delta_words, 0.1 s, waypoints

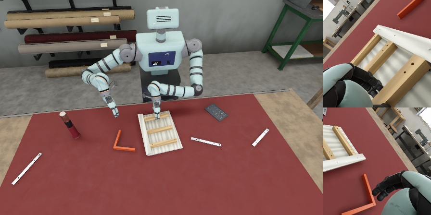R -272 809 677, 1 100 0, 48 0 -88, 45, tips 13 10 104, 20 68 105, 6 68 105. L -24 945 755, 1 100 -2, -24 3 97, 15, tips 13 -26 104, 20 -54 105, 5 -53 105. Base. Camera 981, 1 75 66, 100 -1 0

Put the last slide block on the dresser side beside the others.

R down 1 tipaway 0 open 1t500500500i500500500m500499500 L down 4 tipaway 0 close 15t502478492i498511497m499512495 B500500500
